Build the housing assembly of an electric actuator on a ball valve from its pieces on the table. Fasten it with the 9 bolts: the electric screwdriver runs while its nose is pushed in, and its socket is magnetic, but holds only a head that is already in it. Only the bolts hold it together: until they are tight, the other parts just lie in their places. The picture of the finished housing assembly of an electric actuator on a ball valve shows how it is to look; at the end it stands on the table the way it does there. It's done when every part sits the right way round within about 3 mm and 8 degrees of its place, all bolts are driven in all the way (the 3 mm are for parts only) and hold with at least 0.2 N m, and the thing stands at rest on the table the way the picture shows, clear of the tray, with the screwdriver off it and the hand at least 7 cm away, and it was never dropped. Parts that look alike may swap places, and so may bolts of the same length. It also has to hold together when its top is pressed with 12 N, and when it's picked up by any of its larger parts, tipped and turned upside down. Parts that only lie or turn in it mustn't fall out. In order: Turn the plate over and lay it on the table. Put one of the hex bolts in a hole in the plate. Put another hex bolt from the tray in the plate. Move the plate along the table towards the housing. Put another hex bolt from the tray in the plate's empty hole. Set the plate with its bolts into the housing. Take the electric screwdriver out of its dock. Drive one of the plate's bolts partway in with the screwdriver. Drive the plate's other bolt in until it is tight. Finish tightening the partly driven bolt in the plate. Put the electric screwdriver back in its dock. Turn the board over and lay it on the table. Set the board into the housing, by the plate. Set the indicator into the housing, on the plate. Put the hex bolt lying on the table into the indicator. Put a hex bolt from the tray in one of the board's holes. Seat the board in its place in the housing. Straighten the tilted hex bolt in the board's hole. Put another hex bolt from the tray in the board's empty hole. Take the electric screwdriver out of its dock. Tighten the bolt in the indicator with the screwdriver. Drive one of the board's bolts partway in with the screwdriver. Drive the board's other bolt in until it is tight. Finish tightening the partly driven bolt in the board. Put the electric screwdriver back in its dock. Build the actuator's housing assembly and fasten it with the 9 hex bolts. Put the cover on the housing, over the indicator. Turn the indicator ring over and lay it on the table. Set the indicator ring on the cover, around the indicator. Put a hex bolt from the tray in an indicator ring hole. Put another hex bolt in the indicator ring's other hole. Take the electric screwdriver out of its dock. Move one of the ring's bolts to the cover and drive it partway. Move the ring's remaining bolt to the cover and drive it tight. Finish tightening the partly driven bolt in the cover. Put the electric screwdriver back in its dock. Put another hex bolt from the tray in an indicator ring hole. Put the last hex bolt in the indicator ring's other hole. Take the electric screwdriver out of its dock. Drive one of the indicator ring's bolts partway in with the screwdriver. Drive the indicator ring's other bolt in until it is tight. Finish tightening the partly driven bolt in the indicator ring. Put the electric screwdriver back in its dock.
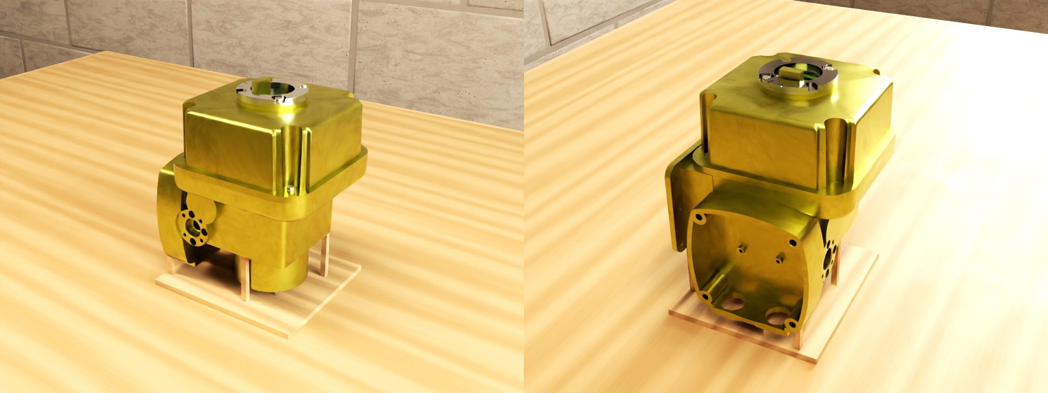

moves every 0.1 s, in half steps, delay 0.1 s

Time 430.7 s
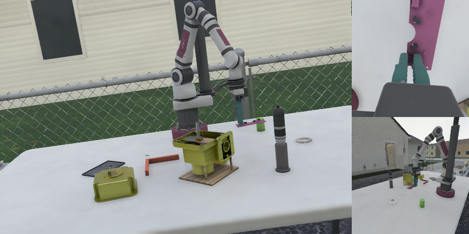C513 R552603617501600503503503400008

R435440444499520504500
R437442441499522504500
R438446439499522504500
R438446437499522502500
R439448432497522503500
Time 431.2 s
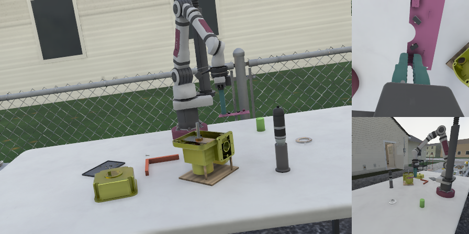C513 R533585600501600503481503402008

R439452426497522505500
R441456424499524504500
R439460426499524502500
R437464425497524503500
R436468421497524503500
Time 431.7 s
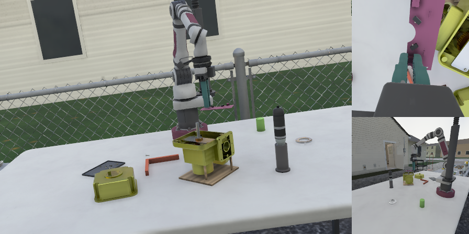C513 R517573580500600502460502408008

R438478420499522502500
R440488420499524502500
R445504423497524503500
R452524429497522503500
R462544443496520501500
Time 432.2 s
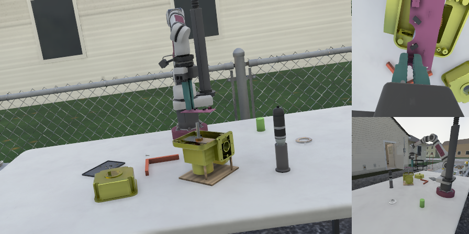C513 R503571561500600502443501418008

R474562461496516501500
R486566477497510503500
R497558488499506502500
R503544497
R504528501
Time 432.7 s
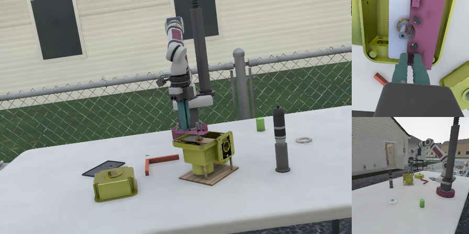C513 R498587553499600501434500425008

R504514501
hold
R500502500
hold
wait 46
R500504500500502500500
